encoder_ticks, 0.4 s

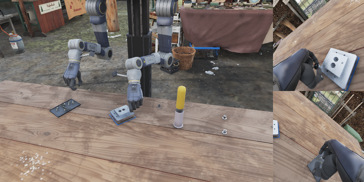R joints 16 0 -8 115 7 -78 -6, 437 -215 118, 1 5 -100, 100 1 1, 15, tips 17 26 106, 17 68 108, 6 43 74, -10 40 66, -22 39 59. L joints -10 5 -14 96 -22 -72 41, 470 108 47, 0 0 -100, -97 -26 0, 1, tips 18 -34 106, 19 -57 108, 7 -44 64, -10 -42 58, -21 -41 52. Torso joints 619. Base. Camera 1216 359 662, -81 -24 -54, -26 96 -4
2229,2044,1952,3358,2132,1162,1976,15,17,26,106,17,68,108,6,43,74,-10,40,66,-22,39,59,1934,2108,1890,3136,1798,1229,2512,1,18,-34,106,19,-57,108,7,-44,64,-10,-42,58,-21,-41,52,619,0,0,2048

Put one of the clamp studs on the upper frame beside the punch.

2219,2042,1943,3361,2088,1165,1984,15,17,26,107,18,68,108,6,44,74,-10,40,66,-21,40,59,1934,2105,1891,3130,1796,1239,2516,0,18,-37,105,19,-54,106,7,-44,64,-10,-41,58,-21,-41,53,619,0,0,2048
